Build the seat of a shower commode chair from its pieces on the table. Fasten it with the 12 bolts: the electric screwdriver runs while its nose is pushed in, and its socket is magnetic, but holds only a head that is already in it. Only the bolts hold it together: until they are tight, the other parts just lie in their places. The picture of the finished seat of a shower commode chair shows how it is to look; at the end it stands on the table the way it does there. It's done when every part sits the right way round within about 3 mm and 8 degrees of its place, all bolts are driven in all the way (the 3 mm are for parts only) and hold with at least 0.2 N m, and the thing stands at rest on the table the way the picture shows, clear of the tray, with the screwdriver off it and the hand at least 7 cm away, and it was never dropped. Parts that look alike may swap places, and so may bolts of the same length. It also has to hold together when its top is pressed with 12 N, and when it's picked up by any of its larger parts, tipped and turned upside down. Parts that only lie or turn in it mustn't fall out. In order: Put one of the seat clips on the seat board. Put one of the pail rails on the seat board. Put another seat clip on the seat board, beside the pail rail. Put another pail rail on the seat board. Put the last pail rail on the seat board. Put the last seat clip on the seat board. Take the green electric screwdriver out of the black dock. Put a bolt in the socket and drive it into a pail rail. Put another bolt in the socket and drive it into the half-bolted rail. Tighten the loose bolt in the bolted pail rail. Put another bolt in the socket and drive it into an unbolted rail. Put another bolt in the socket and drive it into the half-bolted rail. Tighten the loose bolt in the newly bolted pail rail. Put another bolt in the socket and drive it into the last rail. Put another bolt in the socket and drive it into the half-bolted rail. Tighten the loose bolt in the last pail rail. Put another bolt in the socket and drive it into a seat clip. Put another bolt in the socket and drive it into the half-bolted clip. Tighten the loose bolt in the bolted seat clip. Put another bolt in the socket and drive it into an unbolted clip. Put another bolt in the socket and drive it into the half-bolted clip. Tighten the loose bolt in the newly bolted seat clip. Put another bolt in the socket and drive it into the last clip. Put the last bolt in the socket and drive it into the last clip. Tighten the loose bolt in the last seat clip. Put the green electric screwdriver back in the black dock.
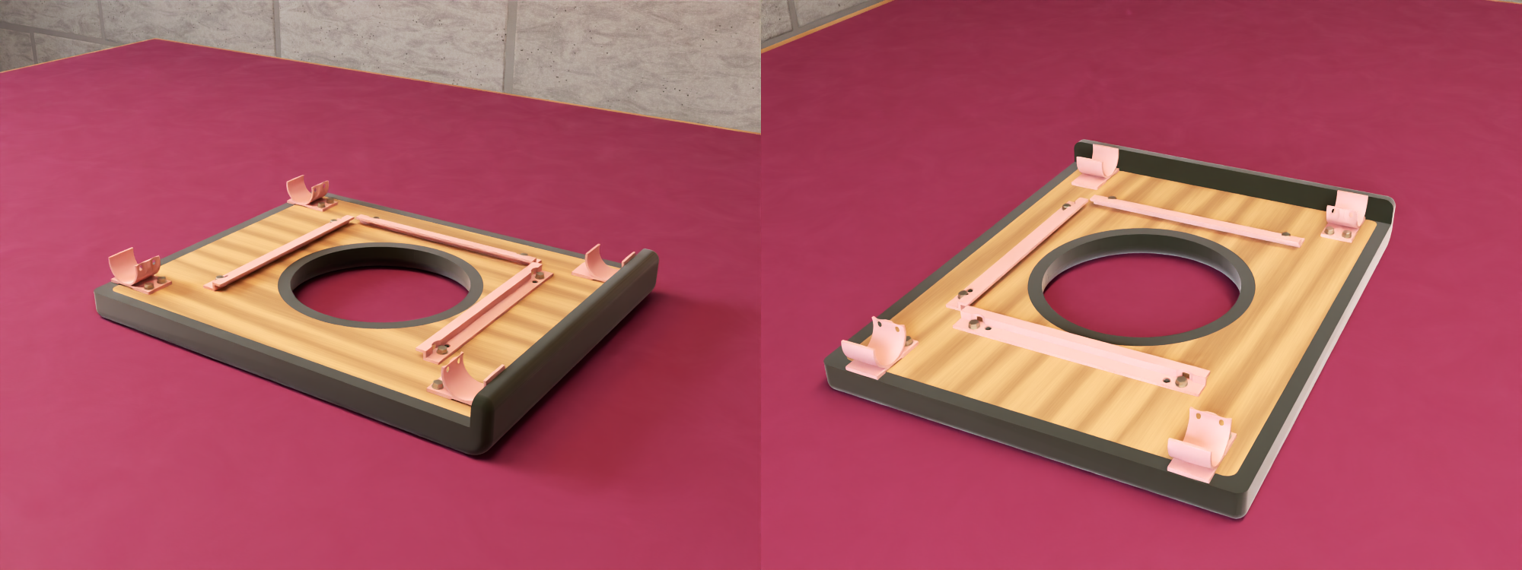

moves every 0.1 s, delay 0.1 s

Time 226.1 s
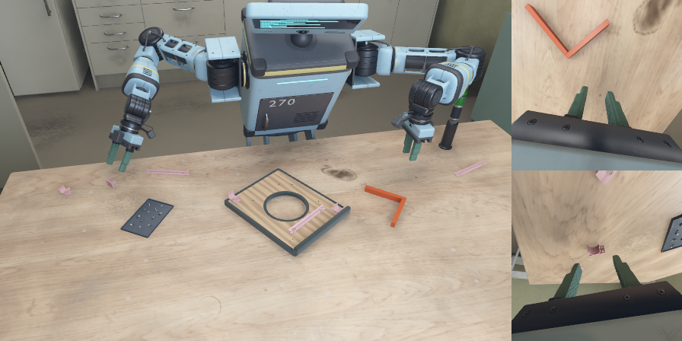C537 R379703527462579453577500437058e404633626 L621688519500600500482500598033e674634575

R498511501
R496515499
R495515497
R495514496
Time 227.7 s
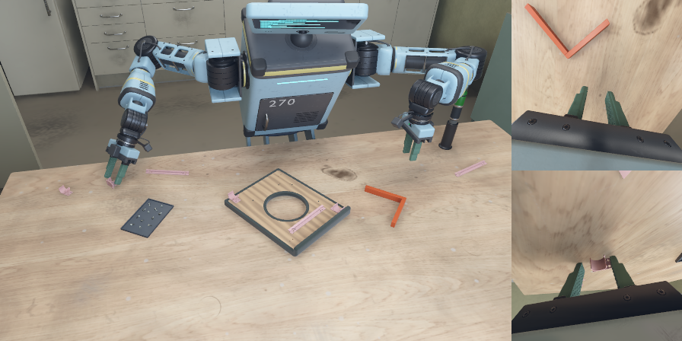C537 R374715524462579453577500437048e400639620 L621688519500600500482500598033e674634575

hold
R500500500500500500495
hold
R500500500500500500495
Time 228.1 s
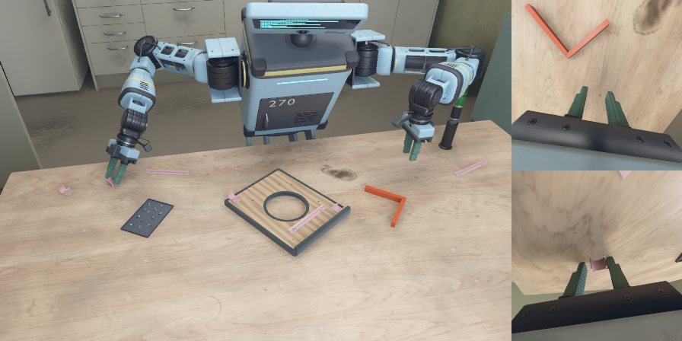C537 R374715524462579453577500437038e400639620 L621688519500600500482500598033e674634575

hold
R500500500500500500495
hold
R500500500500500500495
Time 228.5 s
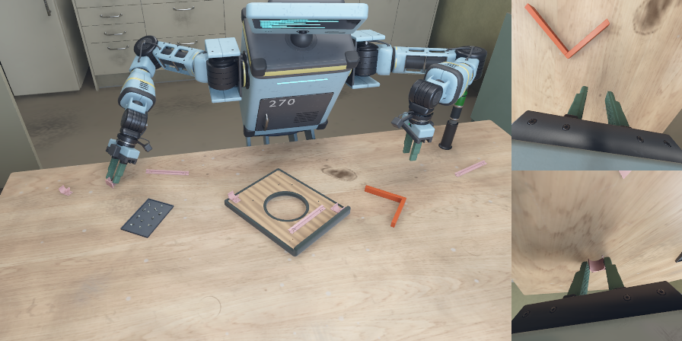C537 R374715524462579453577500437028e400639620 L621688519500600500482500598033e674634575

hold
hold
hold
hold
R500500500500500500505
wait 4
R501495500e501500501
R501488499501500499500
R501486499502502495500
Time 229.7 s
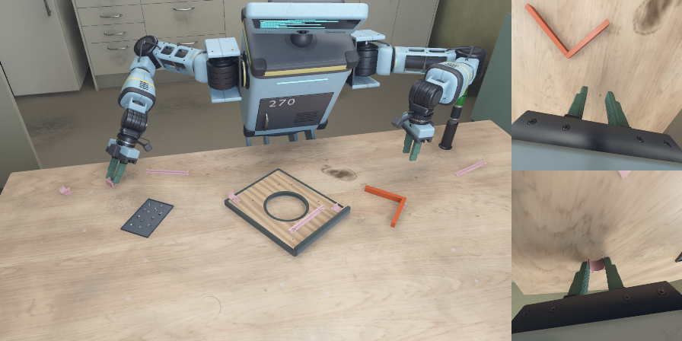C537 R375713524462579453577500437027e400637621 L621688519500600500482500598033e674633575

R501490499502505488500e496482492
R500494499504508481500
R500496499506510477500e491484483
R500497499507511475500
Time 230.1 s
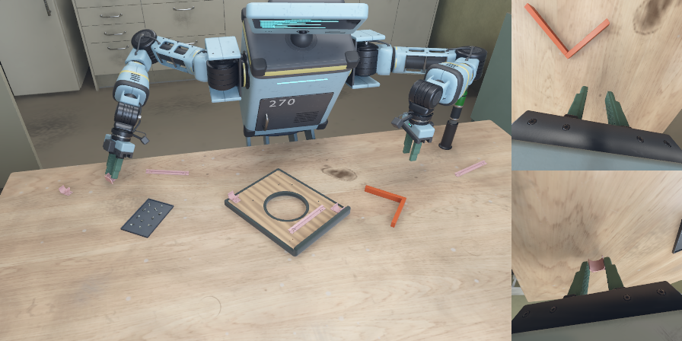C537 R375709524475588460570488430027e398629615 L621688519500600500482500598033e674634575

R500498500508512474500e490499482
R500499500509513474500
R502498500509513475500
R502499500509513476500e490509479
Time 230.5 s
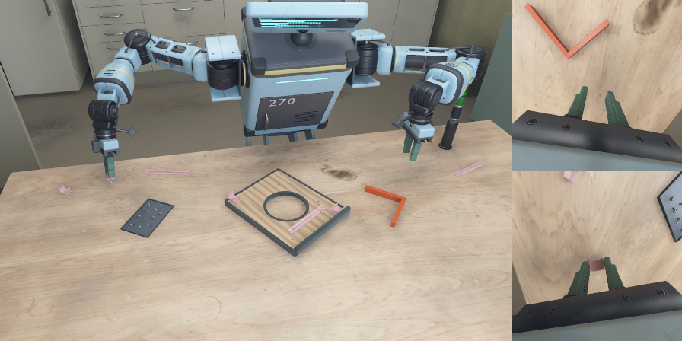C537 R375708524509596475545474415027e393630607 L621688519500600500482500598033e674633575

R502500499509514476500
R501501499509514475500
R500501500509513475500
R500501501509512476500e493513475
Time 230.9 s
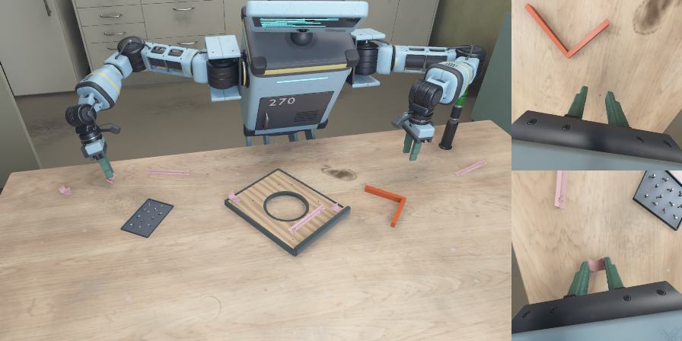C537 R375708524536592482521474406027e389634597 L621688519500600500482500598033e674633575

R501502500509512476500
R502503500510512476500
R501503499511511476500
R500504499510509479500
